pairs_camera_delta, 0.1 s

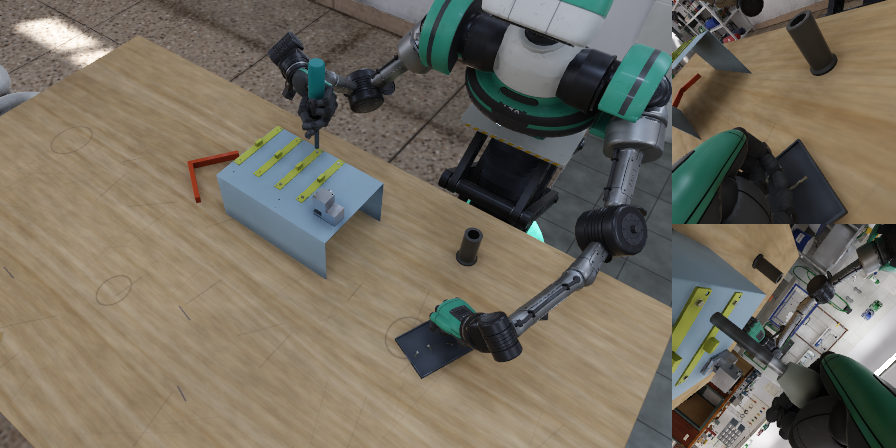R -54 -190 1115, -22 83 -52, 97 25 -1, 0, tips 15 50 120, 23 45 124, 5 37 118, -10 39 72, -22 38 70. L 237 222 1099, 0 61 79, 40 72 -56, 0, tips 18 -39 107, 19 -52 107, 6 -44 67, -10 -42 60, -21 -40 54. Base. Camera 1013, -1 -62 -78

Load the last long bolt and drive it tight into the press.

R: position x=+0 y=-1 z=+0 rotation rx=+0.4 ry=+0.1 rz=-0.1 thumb thumb_x=+14 thumb_y=+25 thumb_z=-16 index index_x=-9 index_y=-24 index_z=-15 middle middle_x=-1 middle_y=-5 middle_z=-4 ring ring_x=+0 ring_y=+1 ring_z=-7 little little_x=+2 little_y=+2 little_z=-10 | L: position x=+1 y=+3 z=+3 rotation rx=-0.5 ry=+0.9 rz=+0.3 thumb thumb_x=+0 thumb_y=-2 thumb_z=-1 index index_x=+0 index_y=+2 index_z=-1 middle middle_x=+0 middle_y=+0 middle_z=+0 ring ring_x=+0 ring_y=+0 ring_z=+0 little little_x=+0 little_y=+0 little_z=-1 | base forward=+0 left=+0 turn_left=+0.0
